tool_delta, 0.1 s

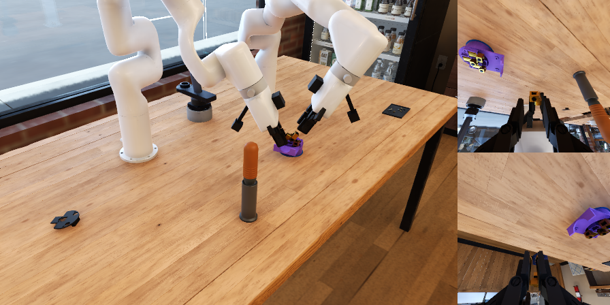R 144 500 923, 49 87 -7, 15 0 99, 12. L 215 453 921, -49 87 7, -15 0 -99, 31. Camera 645, 0 51 86, 100 0 0

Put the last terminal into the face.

R500500500500500500488 L501500505499498499500
